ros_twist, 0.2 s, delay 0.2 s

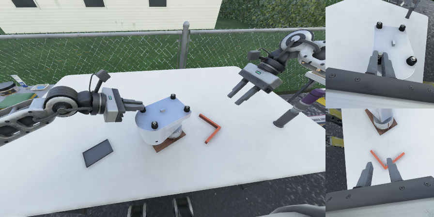R 415 -331 223, -6 49 -87, 99 11 0, 34. L 419 40 221, 33 -81 -48, -94 -34 -8, 11. Base. Head -7 45. Camera 121 -10 497, 70 -8 -71, -12 -99 0

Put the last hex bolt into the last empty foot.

right_twist: {linear: {x: 0.000, y: 0.000, z: 0.000}, angular: {x: 0.00, y: 0.00, z: 0.00}}
right_gripper: {position: 0.034}
left_twist: {linear: {x: -0.002, y: 0.002, z: 0.000}, angular: {x: 0.00, y: 0.00, z: 0.00}}
left_gripper: {position: 0.026}
cmd_vel: {linear: {x: 0.000, y: 0.000}, angular: {z: 0.00}}
head: {pan: 0.00, tilt: 0.00}
